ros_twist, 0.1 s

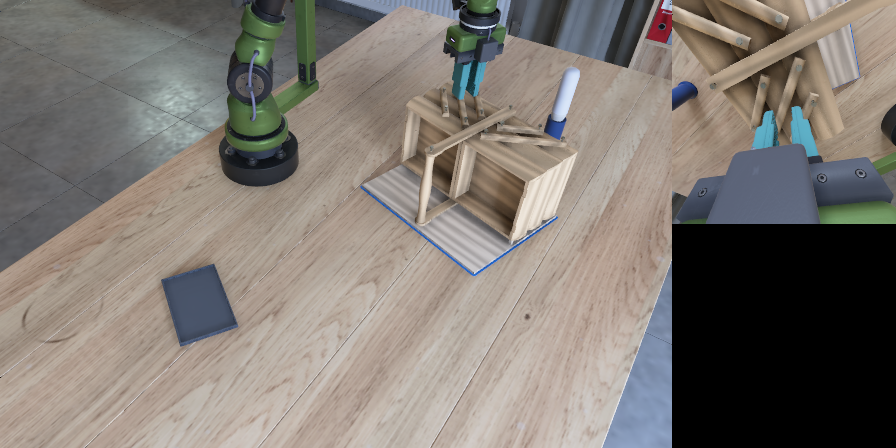R 363 196 973, -1 0 -100, -52 -85 0, 20. Camera 708 -728 1533, -41 59 -69, 82 57 1

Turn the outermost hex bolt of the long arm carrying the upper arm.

twist: {linear: {x: -0.038, y: 0.072, z: -0.004}, angular: {x: 0.00, y: 0.00, z: 0.64}}
gripper: {position: 0.020}
